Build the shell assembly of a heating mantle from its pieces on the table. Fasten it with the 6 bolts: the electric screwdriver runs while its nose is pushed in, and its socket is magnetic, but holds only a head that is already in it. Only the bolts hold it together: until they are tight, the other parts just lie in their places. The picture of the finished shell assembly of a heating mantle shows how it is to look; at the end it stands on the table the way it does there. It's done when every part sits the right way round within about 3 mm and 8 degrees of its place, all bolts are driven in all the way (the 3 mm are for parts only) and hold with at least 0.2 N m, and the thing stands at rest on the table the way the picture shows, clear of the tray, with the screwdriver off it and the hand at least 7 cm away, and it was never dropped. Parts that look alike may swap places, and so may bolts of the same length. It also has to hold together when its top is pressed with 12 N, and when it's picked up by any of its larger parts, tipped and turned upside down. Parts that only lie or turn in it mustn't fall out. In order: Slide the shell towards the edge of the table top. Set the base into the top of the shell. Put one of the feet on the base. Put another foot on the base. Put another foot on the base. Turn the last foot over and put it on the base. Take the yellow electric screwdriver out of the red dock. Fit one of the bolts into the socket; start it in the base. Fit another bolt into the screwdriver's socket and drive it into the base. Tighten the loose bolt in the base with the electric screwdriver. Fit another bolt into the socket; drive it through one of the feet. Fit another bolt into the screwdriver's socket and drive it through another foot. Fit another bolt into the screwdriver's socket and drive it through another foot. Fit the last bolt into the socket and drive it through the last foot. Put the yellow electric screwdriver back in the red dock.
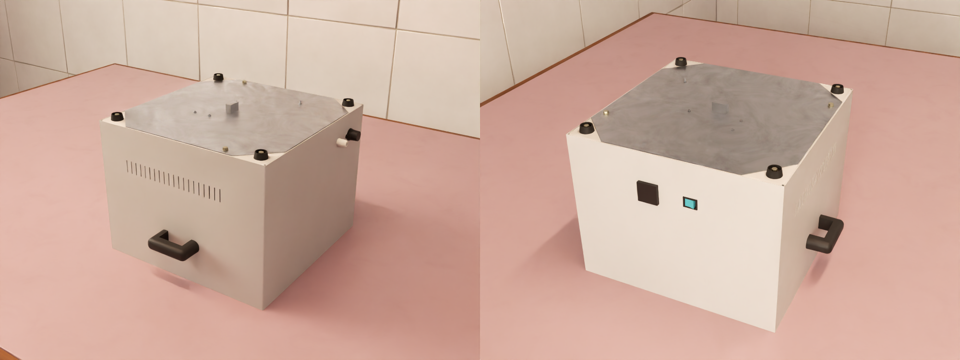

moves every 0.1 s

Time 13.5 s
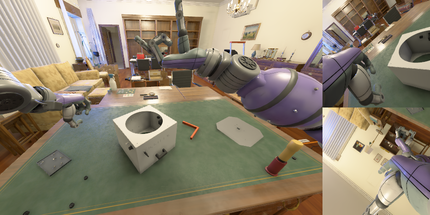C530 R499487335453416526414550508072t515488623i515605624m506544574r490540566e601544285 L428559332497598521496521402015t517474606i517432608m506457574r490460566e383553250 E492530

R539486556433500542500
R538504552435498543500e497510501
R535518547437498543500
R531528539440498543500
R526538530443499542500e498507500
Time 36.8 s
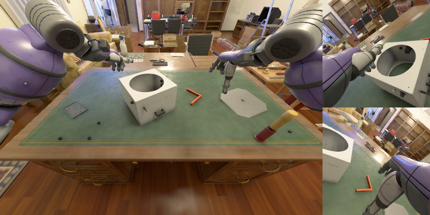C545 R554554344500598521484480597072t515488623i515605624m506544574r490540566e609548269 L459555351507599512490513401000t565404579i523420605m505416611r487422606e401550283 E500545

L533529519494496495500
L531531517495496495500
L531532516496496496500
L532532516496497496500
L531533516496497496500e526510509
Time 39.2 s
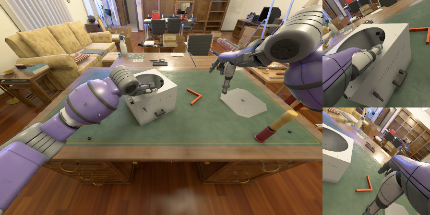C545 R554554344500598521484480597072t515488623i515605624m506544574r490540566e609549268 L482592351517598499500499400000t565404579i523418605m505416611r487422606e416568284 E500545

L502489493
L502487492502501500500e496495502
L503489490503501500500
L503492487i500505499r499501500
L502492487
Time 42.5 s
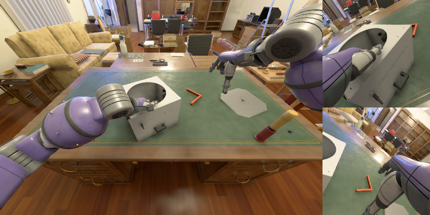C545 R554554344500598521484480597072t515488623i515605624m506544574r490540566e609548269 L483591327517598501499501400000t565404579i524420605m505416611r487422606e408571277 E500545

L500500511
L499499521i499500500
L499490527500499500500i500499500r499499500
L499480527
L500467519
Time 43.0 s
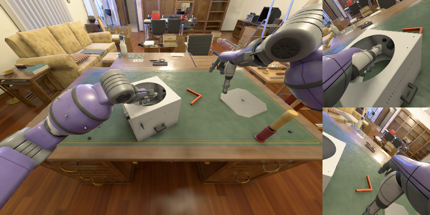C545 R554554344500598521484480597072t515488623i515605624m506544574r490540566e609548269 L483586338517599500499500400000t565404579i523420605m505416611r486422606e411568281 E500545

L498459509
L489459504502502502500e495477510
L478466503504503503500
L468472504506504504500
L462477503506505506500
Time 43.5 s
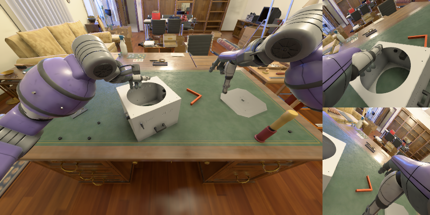C545 R554554344500598521484480597072t515488623i515605624m506544574r490540566e609548269 L472567341513599506494507400000t565404579i523420605m505416611r486421606e407558284 E500545

L460479503507505506500
L460479503507505506500
L460480503507505506500
L462480503507505506500
L466482503506504505500
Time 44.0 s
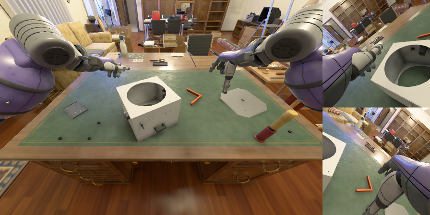C545 R554554344500598521484480597072t515488623i515605624m506544574r490540566e609548269 L451557343503598518484518403000t565404579i523420605m505416611r486421606e393551275 E500545

L474486502504503504500
L485492501
L495498501501500501500
hold
hold
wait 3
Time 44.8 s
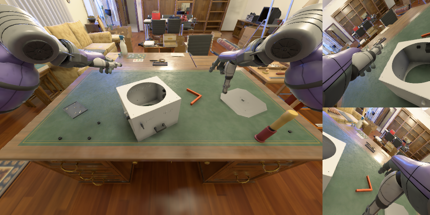C545 R554554344500598521484480597072t515488623i515605624m506544574r490540566e609548269 L446554344500598521482521404000t565404579i523420605m505416611r486421606e389549271 E500545

hold
Lt502503502i500499502m500501500
Lt511522514i498494511m500509497r501505499
Lt506553533i496485518m500524489r501520491
Lt479581542i494482516m501536473r502533475
Lt444588530i494486508m501529471r503531465
Lt449560514m501516479r502519471
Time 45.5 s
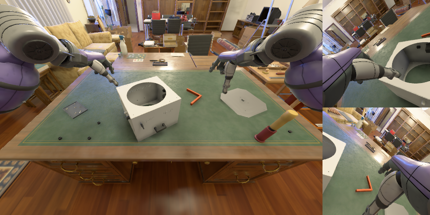C545 R554554344500598521484480597072t515488623i515605624m506544574r490540566e609548269 L446554344500598521482521404040t553480624i517399624m505450587r488453583e389549271 E500545

Lt468529501i498495500
Lt491512497m500502494r501502494
Lt493505498m500502495
hold
Lr500500499
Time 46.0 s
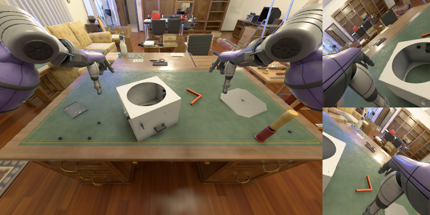C545 R554554344500598521484480597072t515488623i515605624m506544574r490540566e609548269 L446554344500598521482521404071t517512623i515394624m506456575r490460567e389549271 E500545

hold
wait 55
B501498500
B502495500
B504491500
L501500500 B505486500
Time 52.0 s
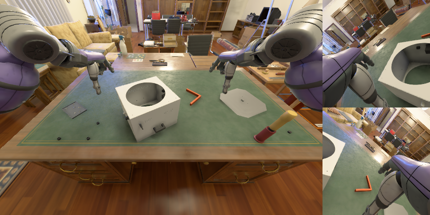C545 R554553344500598521484480597072t515488623i515605624m506544574r490540566e609548269 L446554344500598521482521404072t516512623i515394624m506457574r490460566e389549271 E500545

B507481500
B508477500
B510474500
B511471500
B512468500
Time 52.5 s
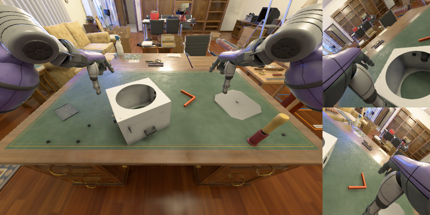C545 R554553344500598521484480597072t515488623i515605624m506544574r490540566e609548269 L446554344500598521482521404072t516512623i515394624m506457574r490460566e389549271 E500545

B513466500
B514464500
B515462500
B514461500
B515461501
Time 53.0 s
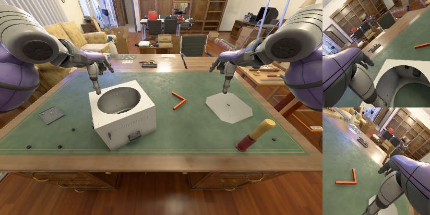C545 R554554344500598521484480597072t515488623i515605624m506544574r490540566e609548269 L446554344500598521482521404072t516512623i515394624m506457574r490460566e389549270 E500545

B515461501
B514462500
B513463500
B513466500
B513467500
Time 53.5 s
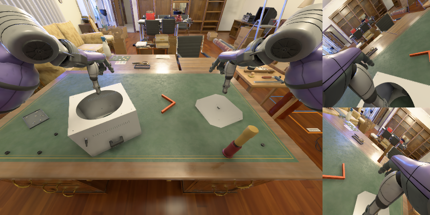C545 R554553344500598521484480597072t515488623i515605624m506544574r490540566e609548269 L446554344500598521482521404072t516512623i515394624m506457574r490460566e389549271 E500545

B511470500
B510473500
B509477500
B508481500
B506484500
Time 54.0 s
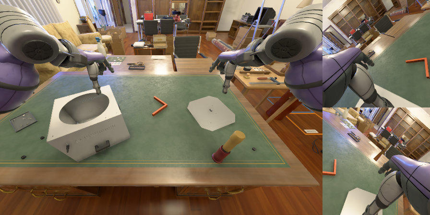C545 R554554344500598521484480597072t515488623i515605624m506544574r490540566e608548269 L446554344500598521482521404072t516512623i515394624m506457574r490460566e389549271 E500545

B504488500
B502493500
hold
hold
hold
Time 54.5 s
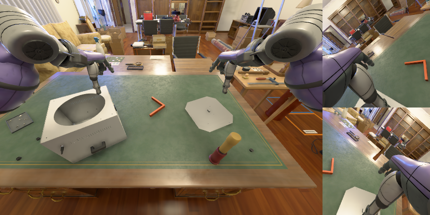C545 R554553344500598521484480597072t515488623i515605624m506544574r490540566e609548269 L446554344500598521482521404072t516512623i515394624m506457574r490460566e389549271 E500545

hold
hold
hold
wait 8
E498500
E481498
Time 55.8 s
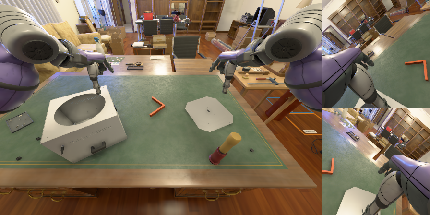C545 R553554344500598521484480597072t515488623i515605624m506544574r490540566e609548269 L446554344500598521482521404072t516512623i515394624m506457574r490460566e389549271 E500545

E451494
E419490
E399488
E400488
E423490
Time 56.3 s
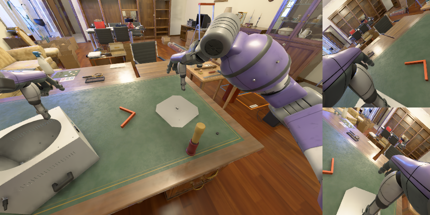C542 R507554356492598519449480583072t515488623i515605624m506544574r490540566e587549307 L408555315492598520519521404072t516512623i515394624m506457574r490460566e382550226 E478542

hold
hold
hold
hold
hold
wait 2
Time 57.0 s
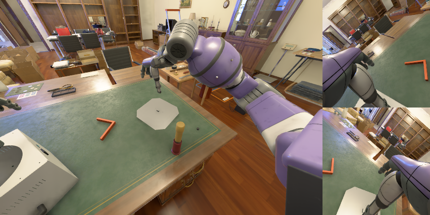C541 R488555356489598518436480574072t515488623i515605624m506544574r490540566e574550320 L395555300489598518534521408072t516512623i515394624m506457574r490460566e384550208 E469541

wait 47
Rt500501501i500494502
R501495504t500507502i500487502
R502490509499499499500t500512501i500484498
R504503517499497498500t500512501i500488496
R505526524498496498500t500510499i500491489
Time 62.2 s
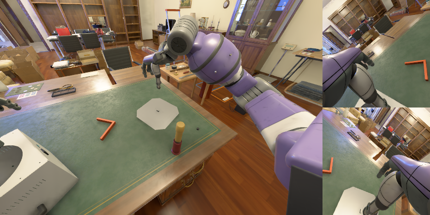C541 R489555361491598516434482573051t515500625i515588622m506544574r490540566e573549320 L395555300489598518534521408072t516512623i515394624m506457574r490460566e385550208 E469541

R507542526498496498500t500508495i501489484
R507544525499497498500t500510489i501489487
R506544524499497497500t501512483i501490492
R506546524498497497500t501510486i501490498
R506545523498497498500t501511492i501495500
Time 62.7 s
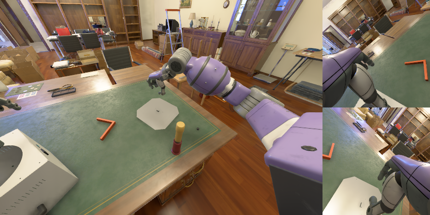C541 R492579374494599511429488569026t516516608i517571607m506544574r490540566e575556317 L395555300489598518534521408072t516512623i515394624m506457574r490460566e385550208 E469541

R506546523499497499500t501510497i501496500
R506545522499497498500t500503499i501497499
R506545522499497498500t500505498i501491497m500500497r500500498
R505544522499497499500t500510497i502486494r500500497
R506546523499498499500t501514495i502486494m500500497r500500497e486510501
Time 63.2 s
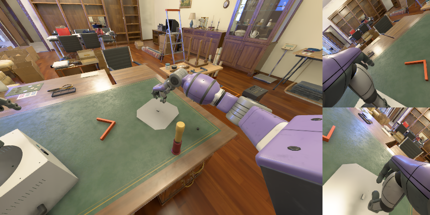C541 R496603385496600508425492565008t517529605i519559603m506544572r490540564e571563316 L395555300489598518534521408072t516512623i515394624m506457574r490460566e385550208 E469541

R505545521500498498500t501498501i499507503m500500502r500500502
R504544519500498498500t500495502
R503541514t500493503i498512505
R502533508500499500500
R501520503t500499501
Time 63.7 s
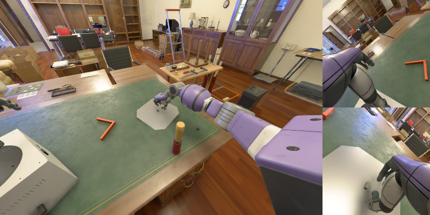C541 R498624393498600507423494563015t517526606i517568608m506544574r490540566e562568316 L395555300489598518534521408072t516512623i515394624m506457574r490460566e385550208 E469541

R500508501
hold
hold
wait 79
Rt500498500i500502500
R496503499500500499500t499496500i499504500
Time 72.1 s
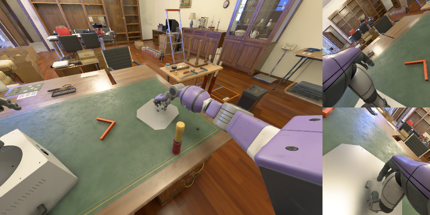C541 R498624393498600508423494563016t517525607i517569608m506544574r490540566e561569316 L395555300489598518534521408072t516512623i515394624m506457574r490460566e384550208 E469541

R492507498
R491510498501499499500
R493510498
R496510499
R498508500
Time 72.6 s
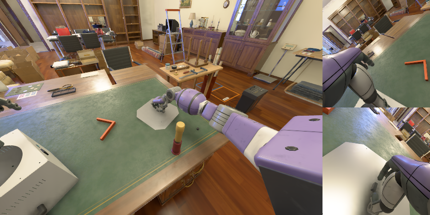C541 R494629392499600508422494562021t516522607i517572608m506544574r490540566e557571316 L395555300489598518534521408072t516512623i515394624m506457574r490460566e384550208 E469541

R499505500
hold
R500501500
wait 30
R500501500
R500502500
